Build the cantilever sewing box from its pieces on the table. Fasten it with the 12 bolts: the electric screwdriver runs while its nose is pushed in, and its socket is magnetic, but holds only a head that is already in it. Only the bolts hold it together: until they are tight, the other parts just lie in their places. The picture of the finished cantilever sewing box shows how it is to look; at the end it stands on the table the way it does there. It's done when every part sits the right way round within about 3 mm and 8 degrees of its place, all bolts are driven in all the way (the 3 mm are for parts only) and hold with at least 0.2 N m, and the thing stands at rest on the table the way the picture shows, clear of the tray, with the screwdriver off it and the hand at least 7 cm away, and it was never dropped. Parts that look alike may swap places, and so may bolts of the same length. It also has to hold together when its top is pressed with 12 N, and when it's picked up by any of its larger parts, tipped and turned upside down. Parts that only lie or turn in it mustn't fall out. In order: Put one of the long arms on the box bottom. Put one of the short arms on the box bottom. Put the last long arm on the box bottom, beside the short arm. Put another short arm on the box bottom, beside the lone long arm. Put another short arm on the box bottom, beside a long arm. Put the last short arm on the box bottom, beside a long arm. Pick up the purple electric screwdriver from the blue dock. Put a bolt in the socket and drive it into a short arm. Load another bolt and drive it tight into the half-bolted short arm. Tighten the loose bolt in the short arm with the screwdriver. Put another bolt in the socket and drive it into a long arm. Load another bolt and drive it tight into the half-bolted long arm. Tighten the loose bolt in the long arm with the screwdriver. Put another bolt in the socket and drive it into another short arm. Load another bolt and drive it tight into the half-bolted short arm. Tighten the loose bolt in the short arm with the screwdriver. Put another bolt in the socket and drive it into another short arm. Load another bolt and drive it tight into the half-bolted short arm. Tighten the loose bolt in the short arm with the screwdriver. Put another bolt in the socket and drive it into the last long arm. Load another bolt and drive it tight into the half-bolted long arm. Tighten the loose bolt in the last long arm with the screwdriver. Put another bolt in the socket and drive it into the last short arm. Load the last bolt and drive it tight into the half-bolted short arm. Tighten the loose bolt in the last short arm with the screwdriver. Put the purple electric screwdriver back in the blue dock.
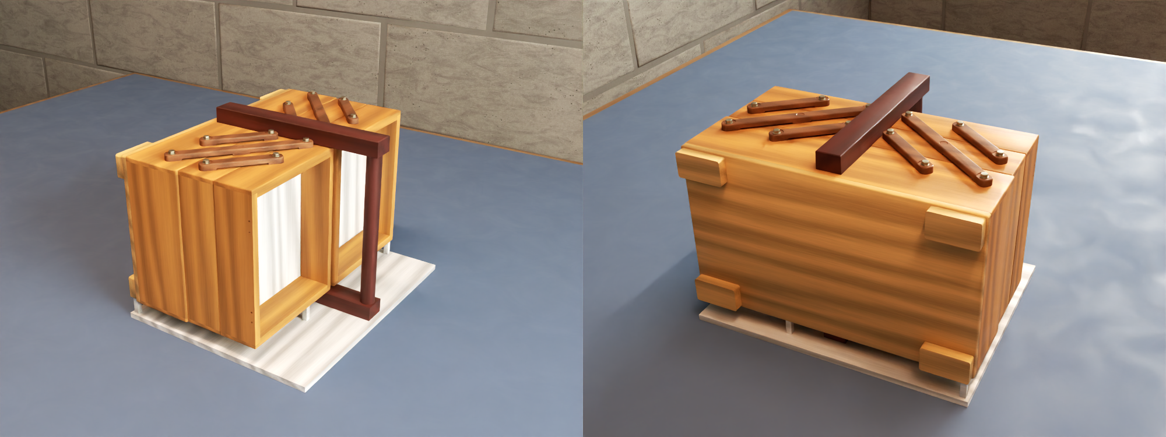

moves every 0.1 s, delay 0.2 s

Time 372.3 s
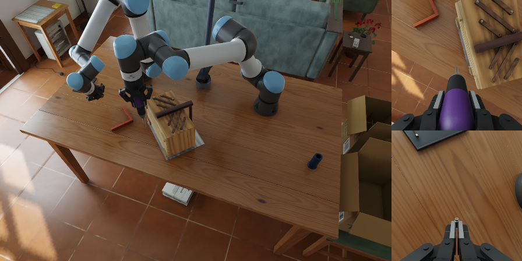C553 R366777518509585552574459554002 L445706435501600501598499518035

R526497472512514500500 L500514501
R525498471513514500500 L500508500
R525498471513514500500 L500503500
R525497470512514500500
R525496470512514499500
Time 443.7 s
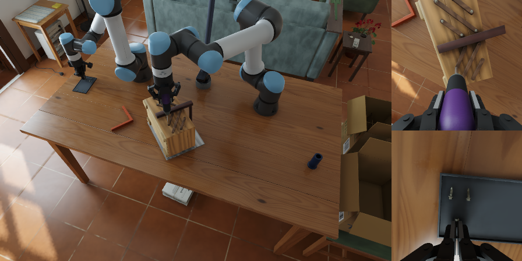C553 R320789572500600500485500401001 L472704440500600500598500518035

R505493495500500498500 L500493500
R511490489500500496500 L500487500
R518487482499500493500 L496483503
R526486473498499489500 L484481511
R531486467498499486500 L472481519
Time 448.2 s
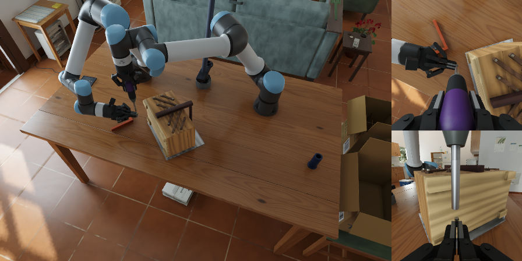C553 R424763471599510491491500400001 L427716471500600500598500518035

hold
hold
hold
hold
hold
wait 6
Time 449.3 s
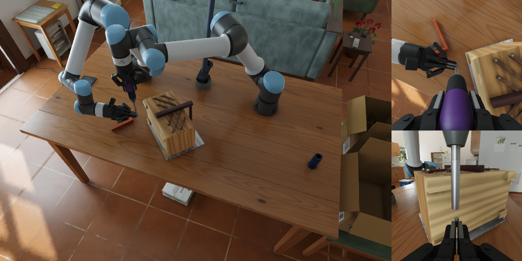C553 R424763471599510491491500400001 L427716471500600500598500518035

L500502499
L499507498
L499509499
L500508500
L500505500
L500503500
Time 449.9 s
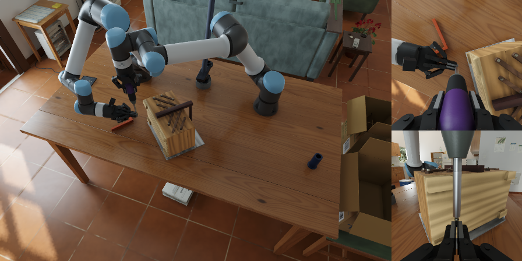C553 R424763471599510491491500400001 L427719470500600500598500518035

L500504500
L500504500
L500504500
L500504500
hold
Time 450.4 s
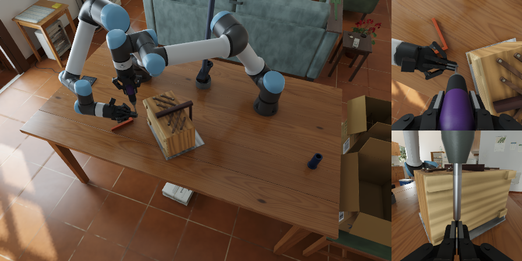C553 R424763471599511491491500400001 L427720470500600500598500518035

L500504500
hold
hold
L499503500
hold
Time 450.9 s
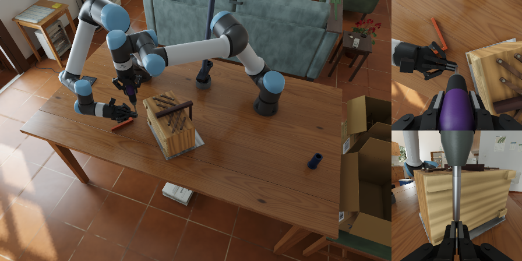C553 R424763471599511491491500400002 L427721470501600500598499518035

L499501500
L500499500
L500499500
L499499500
R500499500 L499499500
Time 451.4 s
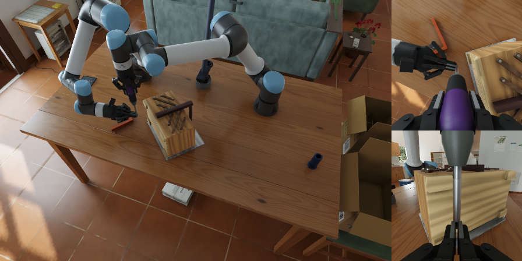C553 R424763471599511491491500400002 L427721470501600500598499518035

hold
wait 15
R500500500500500500514
R500500500500500500506
hold
hold
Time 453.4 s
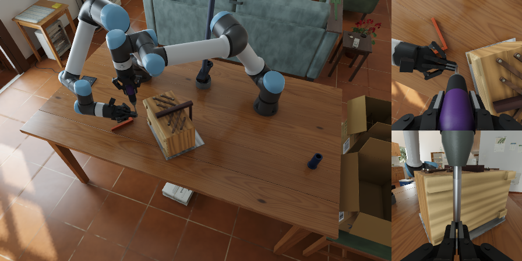C553 R424763471599511491491500400003 L427721470501600500598499518035

hold
R497500501 L500495499
R491501503 L500491499
R482500507501500503500 L500487500
R473500512501501506500 L499482500
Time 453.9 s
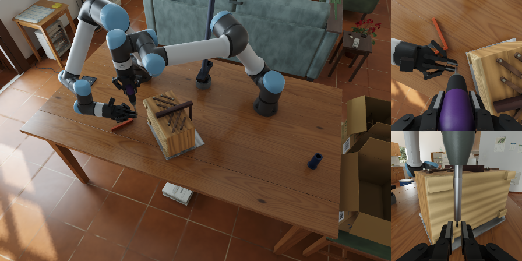C553 R423763471599511491491500400012 L426720470500600500598500518035

R465501518502501510500 L500472500
R459502523503502514500 L503465499
R457503527504502517500 L511460497
R457504529504502518500 L521462495
R457506530504502519500 L532467492
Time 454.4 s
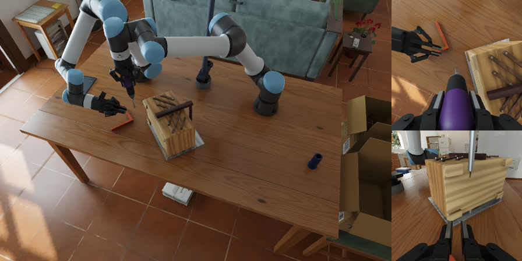C553 R405764481595528488488502401012 L427706470500600500598500518035

R457507532505502519500 L539474491
R457506534505502520500 L544479489
R458505534505502520500 L545483490
R459506534505502519500 L547485489
R460507532505502519500 L547488489
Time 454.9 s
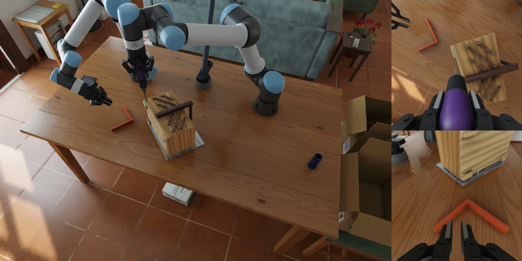C553 R381767498580559487481504402012 L447691465500600500598500518035

R459505533505502520500 L547494488
R458502533505502520500 L542500489
R457503533505502519500 L532507491
R456504534505502519500 L523512493
R457505535505503519500 L512516496
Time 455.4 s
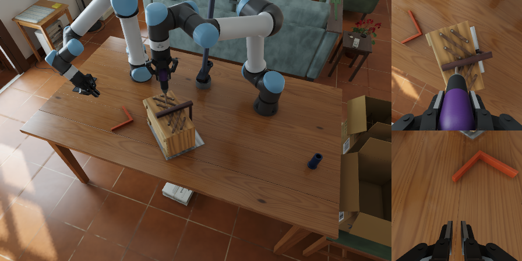C553 R359770517555583489474505403012 L471689459499600500598501518035

R459506534505503519500 L503515499
R458509532505502520500 L500511499
R458511531505502520500 L500506499
R462515528505502518500
R467518525504502516500
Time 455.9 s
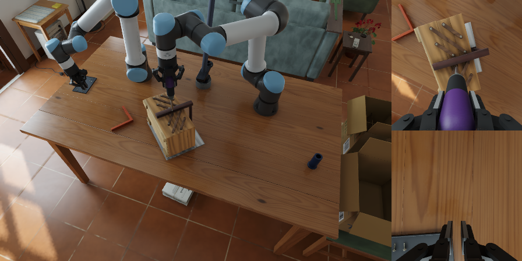C553 R335773535523597494468502405012 L476697457500600500598500518035

R476519518503502513500
R484517512502501509500
R492512506501500505500
R497509502501500503500
R499504500
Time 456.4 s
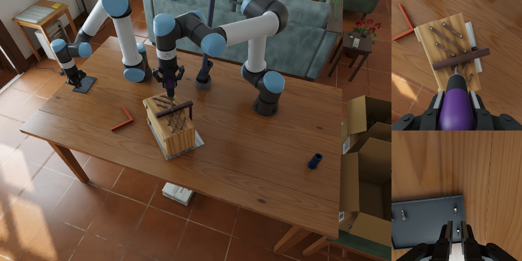C553 R322783546502600499465500406012 L476697457500600500598500518035

hold
hold
hold
hold
hold
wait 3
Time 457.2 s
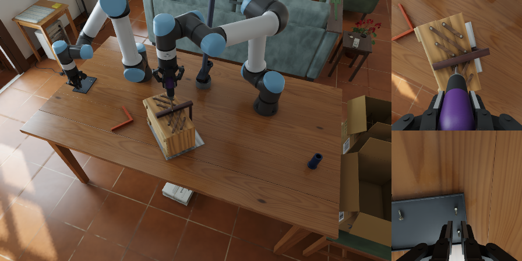C553 R321784546500600500465500406012 L476697457500600500598500518035

hold
hold
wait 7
L500500500
L500501500
L499502499
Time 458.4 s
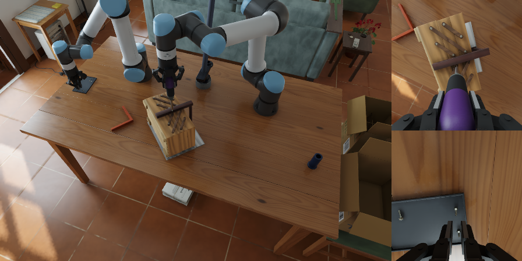C553 R321784546500600500465500406012 L476697457500600500598500518035

L499503499
L500504499
L500504500
L500504500
L500504500
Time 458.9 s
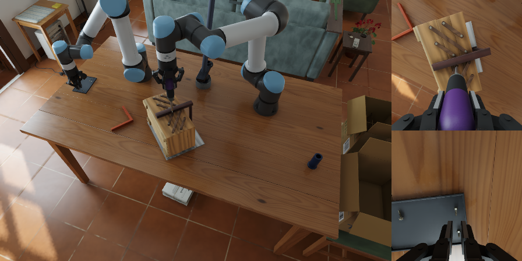C553 R321784546500600500465500406012 L476699456500600500598500518035

L500503500
L500503500
L500502500
L500502500
L501502500
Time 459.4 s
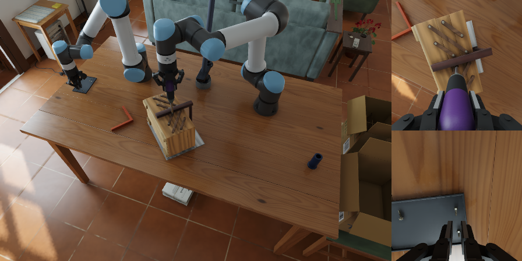C553 R321784546500600500465500406012 L476702456500600500598500518035

L501502500
L501502500
L500502500
L500502500
L500499500
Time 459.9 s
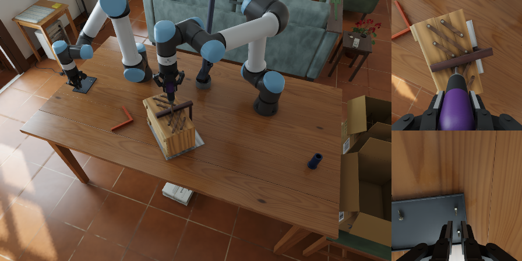C553 R321784546500600500465500406012 L476703456500600500598500518035

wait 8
L500501500
L500503500
L500504500
L500505500
hold
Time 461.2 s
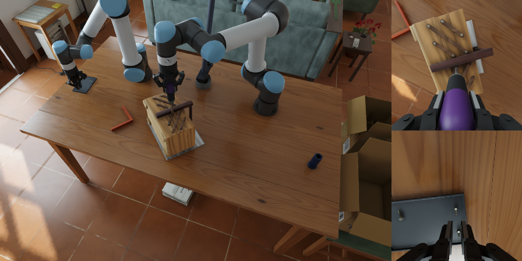C553 R321784546500600500465500406012 L476704456500600500598500518035

hold
hold
hold
hold
hold
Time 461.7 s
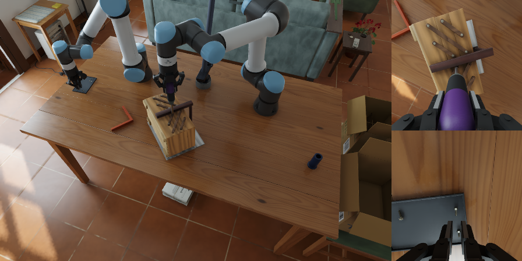C553 R321784546500600500465500406012 L476704456500600500598500518035

hold
hold
hold
hold
hold
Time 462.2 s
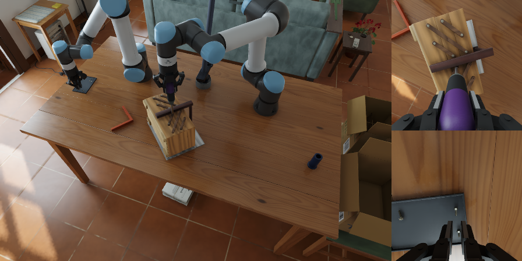C553 R321784546500600500465500406012 L476704456500600500598500518035

hold
hold
L500503500
hold
hold
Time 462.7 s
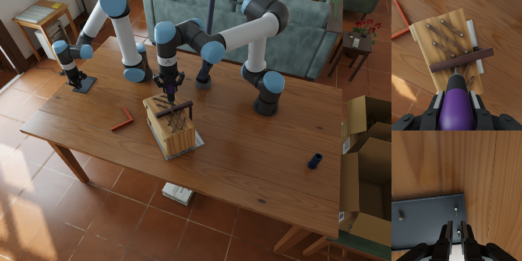C553 R321784546500600500465500406012 L476704456500600500598500518035

hold
L500504500
hold
L500504500
L500504500
